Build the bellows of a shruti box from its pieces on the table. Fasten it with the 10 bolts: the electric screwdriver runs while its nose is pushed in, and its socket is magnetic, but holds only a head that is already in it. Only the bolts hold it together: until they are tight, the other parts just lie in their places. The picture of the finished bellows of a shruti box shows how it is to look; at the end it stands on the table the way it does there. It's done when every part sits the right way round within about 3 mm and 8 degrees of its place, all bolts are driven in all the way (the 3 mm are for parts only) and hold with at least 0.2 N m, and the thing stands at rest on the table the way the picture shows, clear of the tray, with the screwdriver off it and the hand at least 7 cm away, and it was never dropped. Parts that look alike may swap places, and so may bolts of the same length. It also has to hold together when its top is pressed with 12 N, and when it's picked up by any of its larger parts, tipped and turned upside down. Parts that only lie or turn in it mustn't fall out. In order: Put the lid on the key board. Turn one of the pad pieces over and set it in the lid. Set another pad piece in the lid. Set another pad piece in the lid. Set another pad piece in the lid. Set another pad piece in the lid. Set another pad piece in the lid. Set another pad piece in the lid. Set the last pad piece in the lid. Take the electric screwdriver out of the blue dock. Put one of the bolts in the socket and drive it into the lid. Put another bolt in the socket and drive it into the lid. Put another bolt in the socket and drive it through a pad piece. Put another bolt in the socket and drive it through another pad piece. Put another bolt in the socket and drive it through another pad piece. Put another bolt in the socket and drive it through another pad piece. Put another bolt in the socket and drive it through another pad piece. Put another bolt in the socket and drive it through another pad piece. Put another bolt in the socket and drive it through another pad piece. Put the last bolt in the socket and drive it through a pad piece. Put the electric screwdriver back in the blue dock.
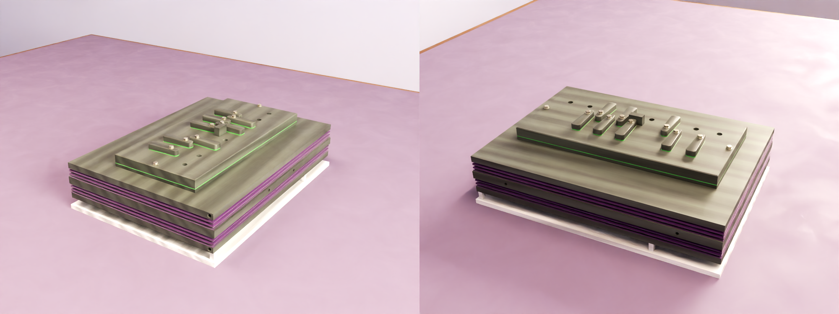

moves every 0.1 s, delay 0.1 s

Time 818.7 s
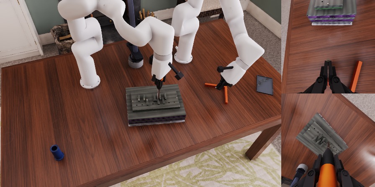C550 R520702438501600500440501420029e428635494 L607747469446581476477514596002e580635548

L448492481498498514500
L449491481498498513500
L449492481498498514500
L449492480498498514500
L451495480499498514500
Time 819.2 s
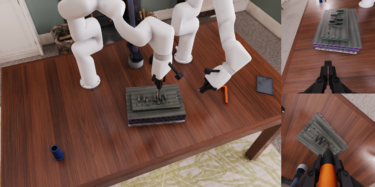C550 R520702438501600500440501420029e428635494 L578742458429564470470511595002e578635547

L451497480498498513500
L452498481498498513500
L450497483499498513500
L450497483499499513500
L449498483499499514500
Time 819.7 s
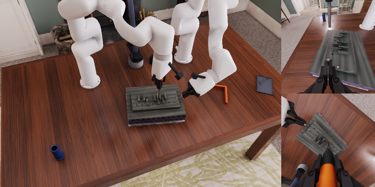C550 R520702438501600500440501420029e428635494 L553740448417545467466505594002e577637539

L454499483499499512500
L459500484499499510500
L466501487499499507500
L476501492499499504500
L485500495
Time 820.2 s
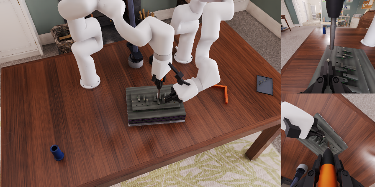C550 R520702438501600500440501420029e428635494 L531739440410528466465500594002e576641529

L492501497
L497501499
hold
hold
hold
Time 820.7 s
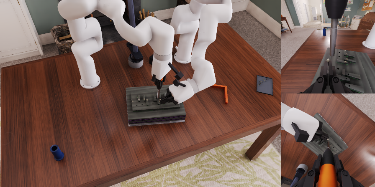C550 R520702438501600500440501420029e428635494 L525739438410526465464500593002e575642527

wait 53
R501499499
R503500498
R505500498
R505501498
R506500498
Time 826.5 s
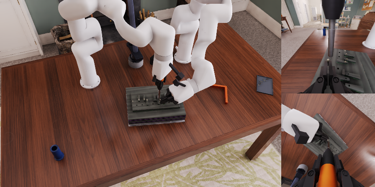C550 R521702438500600500440501420029e429635493 L525739438410526465464500593002e575642528

R503502498
R501503499
R500503500 L500499500
R500502500
R500501500
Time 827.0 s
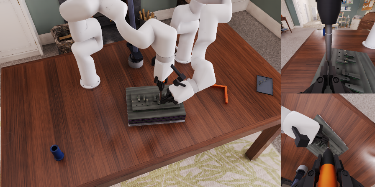C550 R522704437501600500440501420029e430635492 L525739438410526465464500593002e575642528

R500501500
R500502500
R500499500
hold
hold
hold
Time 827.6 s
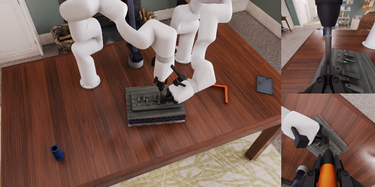C550 R522704437501600500440501420029e430635492 L525739438410526465464500593002e575642528

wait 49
R500500500500498500500
R500500500500491500500
R500500500500490500500
R500500500500506500500
R500500500500525500500
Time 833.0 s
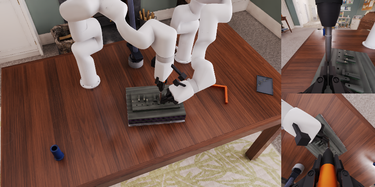C550 R522704437501600500447500415029e430635492 L525739438410526465464500593002e575642528

R500500500500535500500
R500500500500539500500
R500500500500539500500
R500499500500539500500
R500499500500538500500
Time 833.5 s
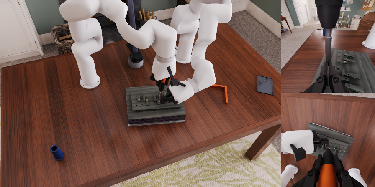C550 R522704437501600500407500464029e430635492 L525739438410526465464500593002e575642528

R500499500500538500500
R500499500500539500500
R500499500500534500500
R500500500500517500500
R500500500500500500500
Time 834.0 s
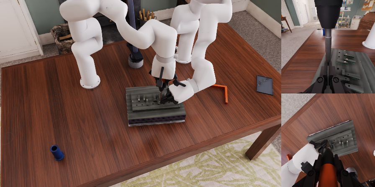C550 R522704437500600499404500527029e430635492 L525739438410526465464500593002e575642528

R500501500500493500500
R500501500500493500500
R500499500
R500498500500498500500
hold
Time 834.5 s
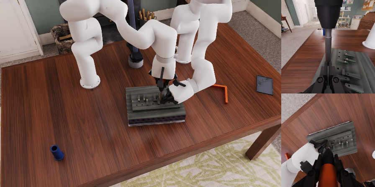C550 R522704437500600499402500519029e430635492 L525739438410526465464500593002e575642528

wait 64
L500501500500500500514
L500501500500500500510
hold
hold
hold
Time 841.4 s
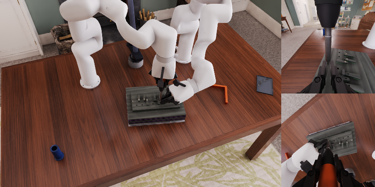C550 R522704437500600499402501519029e430635492 L525739438410526465464500593015e575642527

hold
hold
L502500501
L507500503500500499500
L515499505500500498500
R499500502500501500500 L525497506500501496494
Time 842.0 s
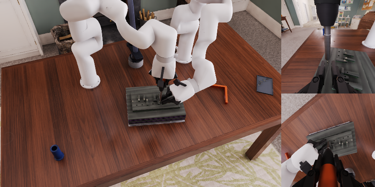C550 R522704437500600499402501519029e430635492 L526740439410526465464500593016e576642528

R497502508500505500500 L537498507499503492500
R494505516500511500500 L546499508499504488500
R491511526500518500500 L551502510499505486500
R488515531500521500500 L554504511499505484500
R489516528500518500500 L555506512498505484500
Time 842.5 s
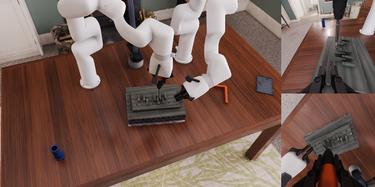C550 R520707443500600499406501533029e427634496 L545739443414540469469507595010e577639534

R492514519500513500500 L553506512498506484500
R495512509 L555509513499505484500
R498508503500502500500 L554509513499505485500
L555510514500505486500
R500500500 L554509513499505485500
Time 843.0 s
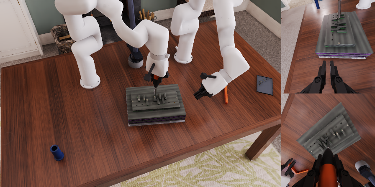C550 R516714451500600499414501551029e423634501 L576744451427563475481517597010e580638539

L551510513499505486500
L551510514500505486500
L552508516500505486500
L552506517500506486500
L552508519500505486500
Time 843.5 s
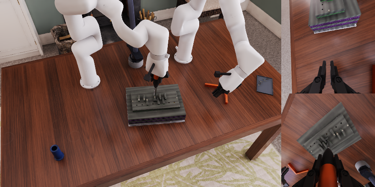C550 R516714451500600499414501551029e423634501 L603748459443579480495521598010e583638539

L552509519500505486500
L552509520500505487500
L552508521500505487500
L552507523500505486500
L551504523500505486500
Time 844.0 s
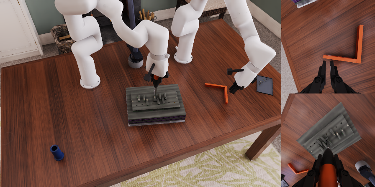C550 R516714451500600499414501551029e423634501 L630752470461591484509521597010e587639539

L548502523501506487500
L549503524501506486500
L549505524501506486500
L549507525501506487500
L549508527501506487500
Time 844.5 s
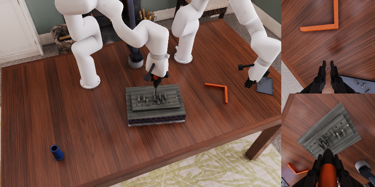C550 R516714451500600499414501551029e423634501 L653754482481597488522516596010e590640540

L549508530501506486500e518503510
L548509530502506486500e524503519
L547510530502506487500e526505521
L542513525501507488500e524507515
L537516524501506489500e522508511
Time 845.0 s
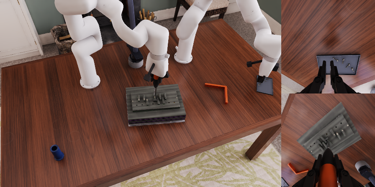C550 R516714451500600499414501551029e423634501 L681759498504600493537505593010e600642545

L525517518501504493500
L515514510500502495500
L507509505500501497500e508504503
L502506503
hold
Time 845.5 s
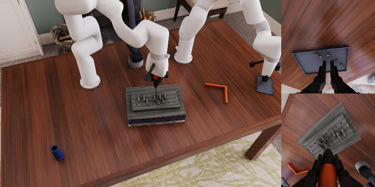C550 R516714451500600499414501551029e423634501 L691766505514599494542500591010e608645548

hold
hold
hold
hold
hold
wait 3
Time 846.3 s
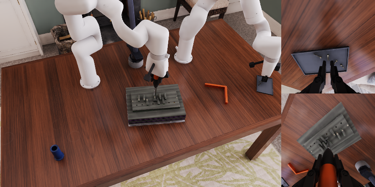C550 R516714451500600499414501551029e423634501 L690766505514599493542500591010e608645549

hold
hold
hold
hold
hold
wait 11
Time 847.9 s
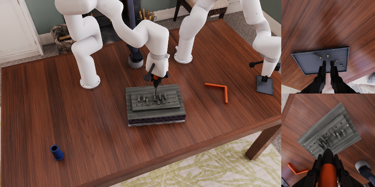C550 R516714451500600499414501551029e423634501 L690766505514599493542500591010e608645549

hold
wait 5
L499501501
L498502501500499500500
L498504501500498500500
L500504500
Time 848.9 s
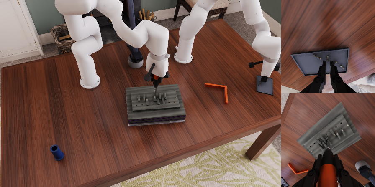C550 R516714451500600499414501551029e423634501 L690767505514599494541500591010e608645549

L500506500
L500506500
L500505500
L500505500
L500505500
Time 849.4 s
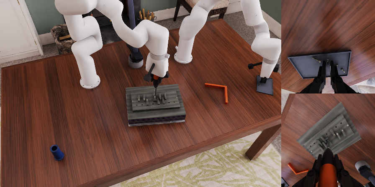C550 R516714451500600499414501551029e423634501 L690769505514599494541500591010e609646548

L500504500
L500504500
L500500500
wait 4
L500500500500500500495
L500500500500500500495
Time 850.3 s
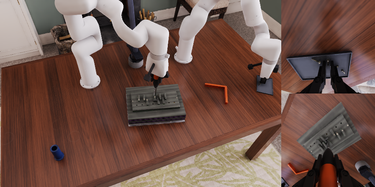C550 R516714451500600499414501551029e423634501 L690770505514599494541500591010e610647548

L500500500500500500495
L500500500500500500494
hold
hold
hold
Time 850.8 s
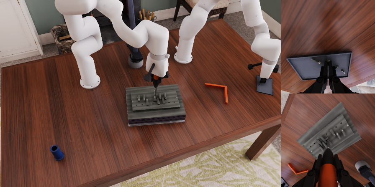C550 R516714451500600499414501551029e423634501 L690770505514599494541500591002e610647548

hold
hold
hold
hold
hold
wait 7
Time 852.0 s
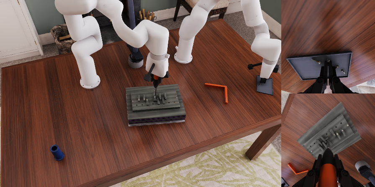C550 R516714451500600499414501551029e423634501 L690770505514599494541500591002e610647548

hold
hold
hold
hold
hold
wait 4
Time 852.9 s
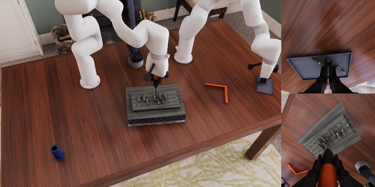C550 R516714451500600499414501551029e423634501 L690770505514599494541500591002e610647548

hold
hold
hold
hold
hold
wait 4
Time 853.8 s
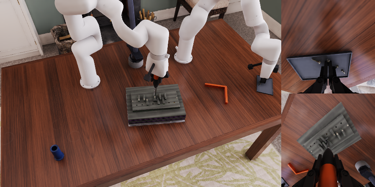C550 R516714451500600499414501551029e423634501 L690770505514599494541500591002e610647548

hold
hold
hold
hold
hold
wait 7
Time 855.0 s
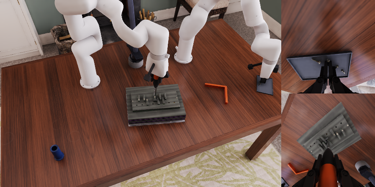C550 R516714451500600499414501551029e423634501 L690770505514599494541500591002e610647548

hold
hold
hold
hold
hold
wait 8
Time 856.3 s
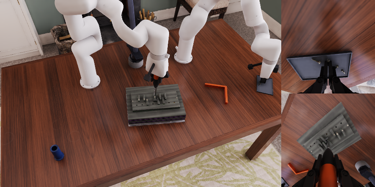C550 R516714451500600499414501551029e423634501 L690770505514599494541500591002e610647548

hold
hold
hold
hold
hold
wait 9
